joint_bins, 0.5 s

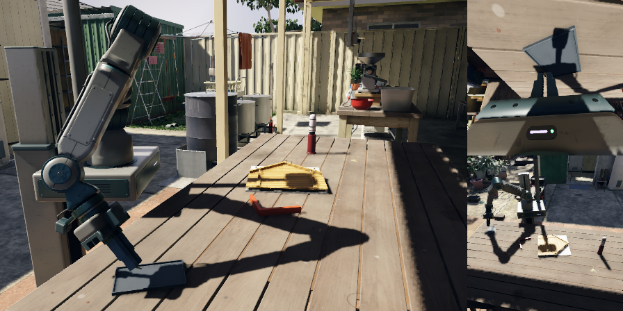R joints 50 51 -38 117 97 61 31, 258 -467 56, 59 -13 -80, 16 99 -4, 6. Torso joints 508. Base. Camera 478 -1122 451, -2 97 -25, 100 2 -1

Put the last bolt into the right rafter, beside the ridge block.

75 105 124 160 130 97 63 0 128 128 128 128
